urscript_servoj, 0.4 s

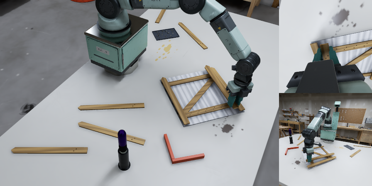R joints -10 71 -15 62 17 49 36, 624 -9 56, 1 -2 -100, -68 -73 1, 26. Camera 681 -920 958, -36 59 -72, 85 52 0
servoj([-0.1683, 1.2413, -0.2618, 1.0801, 0.3035, 0.8482, 0.6324])
rq_move(184)

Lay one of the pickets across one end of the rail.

servoj([-0.1666, 1.2597, -0.2605, 1.0640, 0.3044, 0.8443, 0.6348])
rq_move(191)
